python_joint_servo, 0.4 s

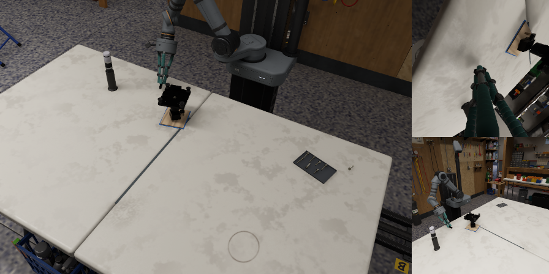R joints 30 62 29 127 34 53 42, 343 -337 46, 54 13 -83, 10 97 21, 14. Torso joints 640. Base. Camera 1529 473 1098, -64 -30 -71, -46 89 4
arm.servo_j([0.521, 1.086, 0.508, 2.212, 0.595, 0.929, 0.740])
arm.gripper.move(0.014)
torso.move(0.640)
base.move(0.000, 0.000, 0.000)

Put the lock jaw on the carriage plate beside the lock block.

arm.servo_j([0.328, 0.966, 0.362, 2.200, 0.404, 0.572, 1.275])
arm.gripper.move(0.000)
